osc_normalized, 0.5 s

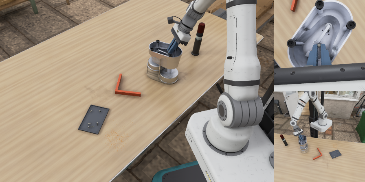R 83 -506 934, 41 -2 -91, -4 -100 1, 6. Base. Camera 508 372 1679, -19 -65 -74, -96 27 1

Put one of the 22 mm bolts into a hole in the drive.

[0.000, -0.001, -0.040, 0.000, 0.000, 0.000, 0.87, 0.000, 0.000, 0.000]
